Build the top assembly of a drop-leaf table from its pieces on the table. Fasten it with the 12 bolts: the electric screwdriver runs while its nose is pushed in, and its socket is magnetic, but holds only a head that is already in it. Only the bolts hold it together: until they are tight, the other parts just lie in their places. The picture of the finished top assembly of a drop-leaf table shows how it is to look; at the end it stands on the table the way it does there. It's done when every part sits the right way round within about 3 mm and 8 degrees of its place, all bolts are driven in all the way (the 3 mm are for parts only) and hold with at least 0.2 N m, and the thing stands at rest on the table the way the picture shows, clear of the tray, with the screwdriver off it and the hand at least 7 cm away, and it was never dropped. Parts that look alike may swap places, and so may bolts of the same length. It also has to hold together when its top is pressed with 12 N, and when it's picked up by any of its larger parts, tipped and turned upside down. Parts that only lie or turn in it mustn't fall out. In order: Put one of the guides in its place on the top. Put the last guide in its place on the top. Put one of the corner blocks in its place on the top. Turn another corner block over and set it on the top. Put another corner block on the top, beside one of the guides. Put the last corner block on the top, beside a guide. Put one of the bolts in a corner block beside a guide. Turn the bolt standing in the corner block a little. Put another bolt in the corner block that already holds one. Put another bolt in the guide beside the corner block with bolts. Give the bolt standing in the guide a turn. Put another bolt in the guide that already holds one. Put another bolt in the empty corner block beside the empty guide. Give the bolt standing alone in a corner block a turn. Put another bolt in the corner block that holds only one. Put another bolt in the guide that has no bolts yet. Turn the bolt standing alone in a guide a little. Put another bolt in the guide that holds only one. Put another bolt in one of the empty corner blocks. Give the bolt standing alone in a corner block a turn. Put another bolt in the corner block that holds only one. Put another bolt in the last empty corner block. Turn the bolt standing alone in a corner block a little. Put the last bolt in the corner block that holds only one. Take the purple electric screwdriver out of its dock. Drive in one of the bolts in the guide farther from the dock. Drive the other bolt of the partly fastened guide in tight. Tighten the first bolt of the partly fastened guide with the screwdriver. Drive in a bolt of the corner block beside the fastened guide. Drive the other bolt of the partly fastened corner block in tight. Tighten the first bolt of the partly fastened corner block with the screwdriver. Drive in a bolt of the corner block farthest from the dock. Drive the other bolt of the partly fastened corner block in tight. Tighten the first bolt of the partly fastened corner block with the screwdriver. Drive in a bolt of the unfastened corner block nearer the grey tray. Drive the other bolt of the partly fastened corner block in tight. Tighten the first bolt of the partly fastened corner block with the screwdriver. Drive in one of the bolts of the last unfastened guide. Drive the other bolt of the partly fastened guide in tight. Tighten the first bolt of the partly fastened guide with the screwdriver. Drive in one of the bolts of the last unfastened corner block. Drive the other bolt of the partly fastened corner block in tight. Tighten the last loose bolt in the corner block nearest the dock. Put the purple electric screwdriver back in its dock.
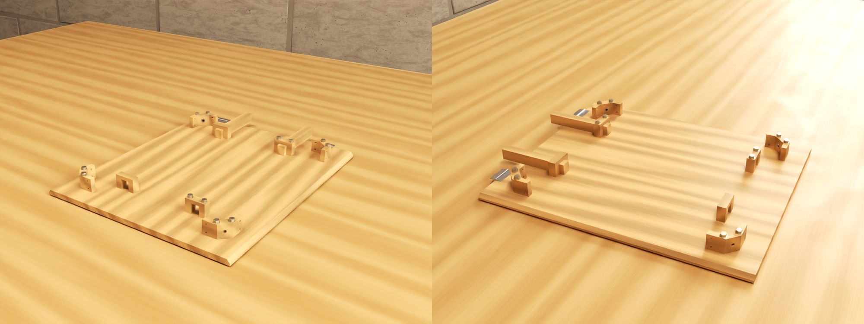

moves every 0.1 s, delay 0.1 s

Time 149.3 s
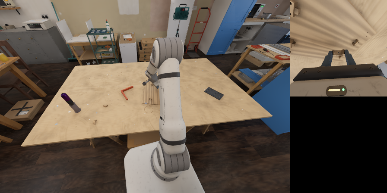C547 R527654427528589535446485583039e520537342 E486548

R547498531505497481500
R540503527504497483500
R531508519503498487500
R519514512502499492500
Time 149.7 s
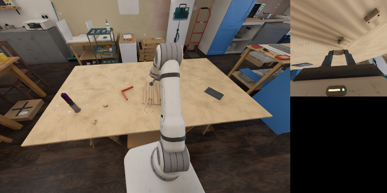C547 R547653440548577542439495579039e524544349 E486548

R508515505501499496500
R503509502
R501502500
hold
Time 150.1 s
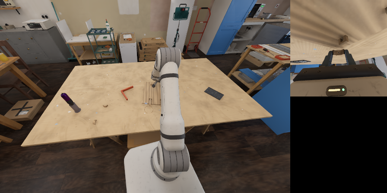C547 R554659444555570545437499578039e525550354 E486548

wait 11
R500500500
hold
hold
hold
hold
hold
hold
hold
R500502499
R500507497
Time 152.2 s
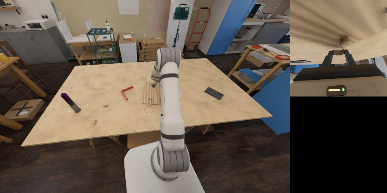C547 R554659444555570545437499578039e525550354 E486548

R499510496500499499500
R500510498
R500506499
hold
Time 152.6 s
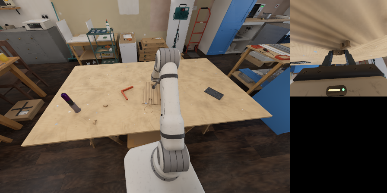C547 R554662443555570545437500577039e525551355 E486548

hold
hold
R500500500
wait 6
R500500500500500500514
R500500500500500500508
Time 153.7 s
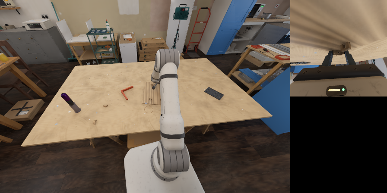C547 R554663443555570545437500577039e525551356 E486548

hold
hold
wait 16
R500498500
R500490499
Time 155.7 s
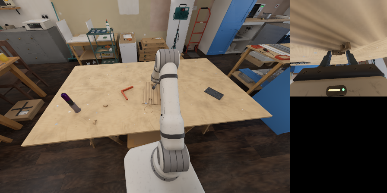C547 R554663443555570545437500577047e525552356 E486548

R497481498499500500505
R485476493497498501500
R471477487494496501500
R459485480491494502500
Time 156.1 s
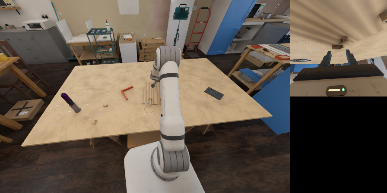C547 R552657442554571545436501577047e524547352 E486548

R452494477489492502500
R449499475489491502500
R448500475489492503500
R448499475489492503500
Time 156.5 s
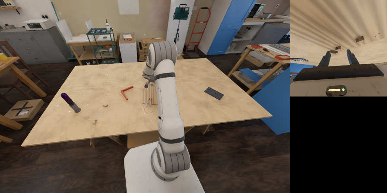C547 R531653432547579540427510568052e517541345 E486548

R448500476490491503500
R448500475490491503500
R449500474490491503500
R449500475490491504500
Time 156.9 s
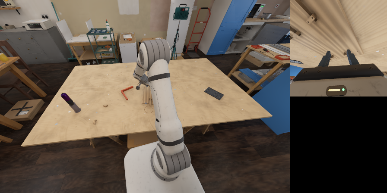C547 R510652422540586533419516556052e509538340 E486548

R448500475490490504500
R448500475490490504500
R448500475491490504500
R449500476491490505500
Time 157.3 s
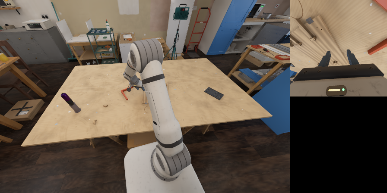C547 R489652411531591526411518542052e501536335 E486548

R449499476491490505500
R448499476492490505500
R447499476492490505500
R448499475492490505500
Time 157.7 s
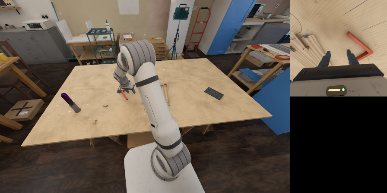C547 R468652402522596520405516527052e495536331 E486548

R448499476492489505500
R448499475493489505500
R447499475493489506500
R447498475493490506500
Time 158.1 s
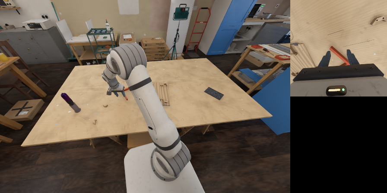C547 R447651391513598512401512511052e487538328 E486548

R448498476493490506500
R450501477494490506500
R454505479494490506500
R463510483496492505500
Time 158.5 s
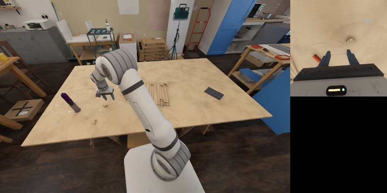C547 R426651382504600505400505496052e479541326 E486548

R474515488497494504500
R486518493498497503500
R494518497
R498512499
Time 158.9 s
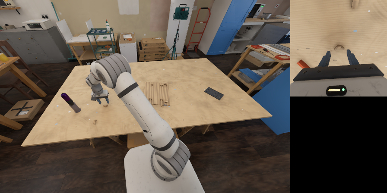C547 R417657377499600501401499488052e474545326 E486548

hold
hold
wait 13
R500501500
R500506501
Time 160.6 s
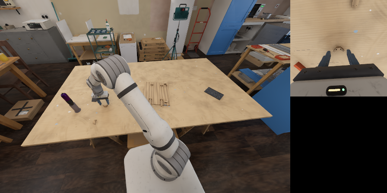C547 R416659377499600501401499489052e473547327 E486548

R500511501
R500512501500499499500
R500511500
R500509500500500500500
